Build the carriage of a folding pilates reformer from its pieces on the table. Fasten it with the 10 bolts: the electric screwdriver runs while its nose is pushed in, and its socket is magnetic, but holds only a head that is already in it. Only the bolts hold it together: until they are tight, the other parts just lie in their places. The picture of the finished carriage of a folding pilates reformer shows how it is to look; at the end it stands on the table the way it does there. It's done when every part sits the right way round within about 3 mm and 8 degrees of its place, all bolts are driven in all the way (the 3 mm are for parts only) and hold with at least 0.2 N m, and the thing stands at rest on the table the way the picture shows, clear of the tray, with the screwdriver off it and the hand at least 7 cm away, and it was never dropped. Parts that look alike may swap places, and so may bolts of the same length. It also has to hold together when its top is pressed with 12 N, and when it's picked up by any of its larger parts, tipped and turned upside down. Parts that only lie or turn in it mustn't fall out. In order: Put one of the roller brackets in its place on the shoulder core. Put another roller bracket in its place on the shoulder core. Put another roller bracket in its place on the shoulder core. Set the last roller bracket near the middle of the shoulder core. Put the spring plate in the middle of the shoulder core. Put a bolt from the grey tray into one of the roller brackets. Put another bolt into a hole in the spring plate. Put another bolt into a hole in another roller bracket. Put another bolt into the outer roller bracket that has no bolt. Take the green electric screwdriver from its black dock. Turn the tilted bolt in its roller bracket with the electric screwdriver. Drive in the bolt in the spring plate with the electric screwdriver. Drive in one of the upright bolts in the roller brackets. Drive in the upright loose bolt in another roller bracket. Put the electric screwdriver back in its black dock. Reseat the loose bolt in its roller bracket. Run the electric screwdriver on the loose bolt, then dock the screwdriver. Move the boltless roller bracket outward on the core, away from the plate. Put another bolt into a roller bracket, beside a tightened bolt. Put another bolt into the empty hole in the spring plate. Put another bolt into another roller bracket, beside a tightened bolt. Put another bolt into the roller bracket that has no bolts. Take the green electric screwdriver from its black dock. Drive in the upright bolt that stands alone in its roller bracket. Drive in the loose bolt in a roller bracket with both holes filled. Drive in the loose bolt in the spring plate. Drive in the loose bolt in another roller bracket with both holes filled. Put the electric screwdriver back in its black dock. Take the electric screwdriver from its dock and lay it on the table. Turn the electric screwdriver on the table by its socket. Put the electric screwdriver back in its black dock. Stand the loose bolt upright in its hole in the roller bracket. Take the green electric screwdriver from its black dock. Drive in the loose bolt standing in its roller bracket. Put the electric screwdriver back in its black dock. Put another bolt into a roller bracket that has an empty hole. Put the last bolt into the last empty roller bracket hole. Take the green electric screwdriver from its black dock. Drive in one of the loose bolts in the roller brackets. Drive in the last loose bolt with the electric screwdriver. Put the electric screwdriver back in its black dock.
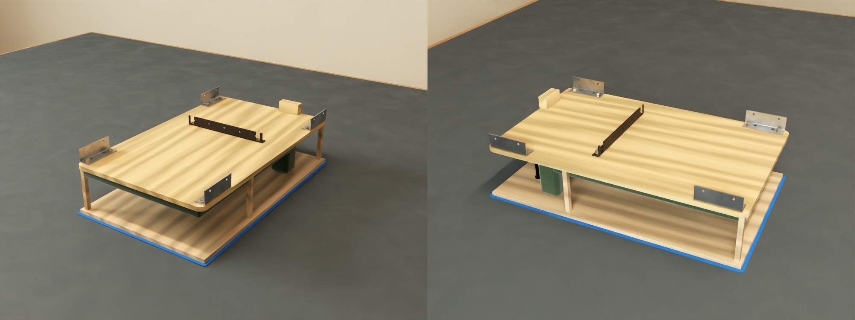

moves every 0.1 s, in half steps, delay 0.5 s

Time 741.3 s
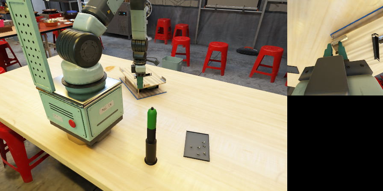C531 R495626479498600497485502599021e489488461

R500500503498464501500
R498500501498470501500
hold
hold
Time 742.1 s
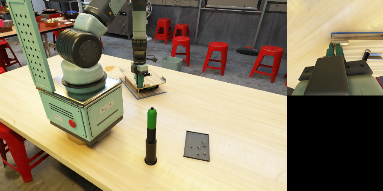C531 R494626481498600494440504580011e491489460

hold
hold
hold
hold
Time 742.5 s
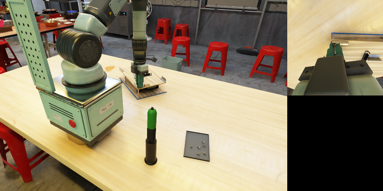C531 R494626481498600494440504580006e491489460

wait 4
R500498500500506500500
R502498499500518500500
R502498499502526499500
R502498499502528499500
R502500499502528499500
R500500497502530499500
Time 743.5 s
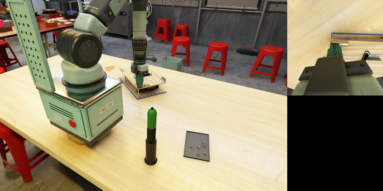C531 R494626481498600494441504581006e491489460

R500498497502530499500
R500498497502528499500
R500498497502528499500
R500498497502530499500
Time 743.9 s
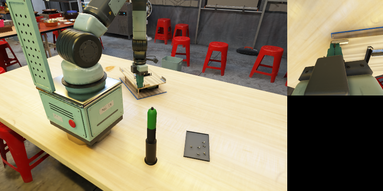C531 R494626480498600495458503591006e491489460

R500498500502522499500
R500498500500510500500
R498500501500504500500
hold
